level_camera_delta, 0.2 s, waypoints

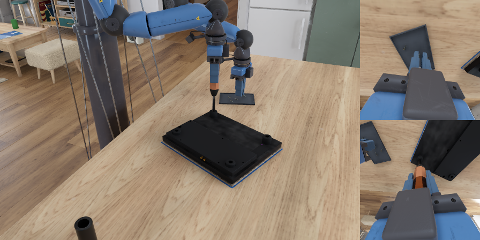R 106 449 1013, 0 100 1, -17 1 -99, 31. L 230 596 1178, 0 100 -1, -57 0 -82, 9. Base. Camera 638, -2 52 85, 100 4 0

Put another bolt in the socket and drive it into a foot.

R499502499499500500469 L500500500500500500501 B500500500
